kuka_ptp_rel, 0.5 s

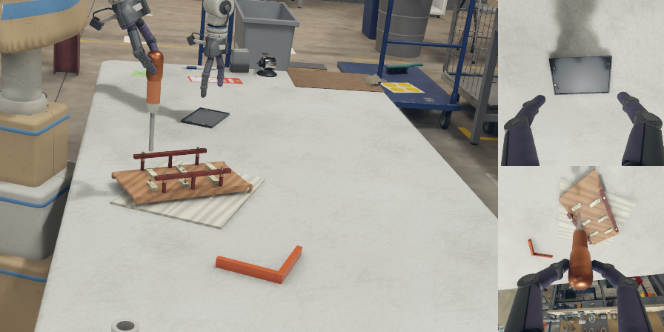R joints 120 38 -106 124 -71 -7 79, 435 -214 302, 46 10 -88, -14 99 4, 29, tips 0 -24 145, 0 21 146. L joints 86 51 -102 91 -73 -3 36, 390 384 98, 0 0 -100, 6 100 0, 114, tips 0 66 146, 0 -65 147. Torso joints 535. Base. Camera 1026 -1787 739, -21 91 -36, 96 26 9

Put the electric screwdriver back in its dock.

R: PTP_REL {A1 6.39, A2 -1.45, A3 -3.19, A4 -3.64, A5 2.13, A6 7.23, A7 -1.86}
R: GRIP(13.7)
L: PTP_REL {A1 0.08, A2 0.01, A3 0.03, A4 0.03, A5 -0.10, A6 0.04, A7 0.02}
